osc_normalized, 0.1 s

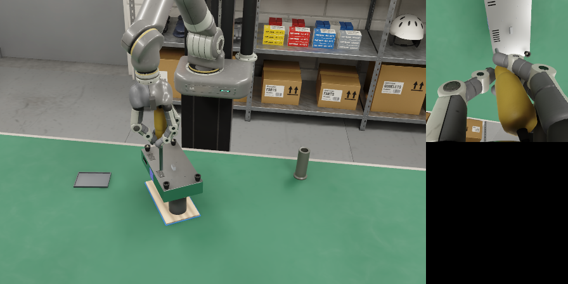R 673 -55 307, -3 8 -100, -32 94 9, 19, tips 0 -12 175, 30 2 174, 0 30 180, -30 1 173. Base. Camera 1739 199 1031, -82 -8 -56, -11 99 3

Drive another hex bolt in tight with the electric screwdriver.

[-0.103, -0.064, 0.010, -0.008, 0.008, -0.050, 0.95, 0.000, 0.000, 0.000, 0.000, 0.000, 0.000, 0.000, 0.000, 0.000, 0.000, 0.000, 0.000, 0.000, 0.000, 0.000]
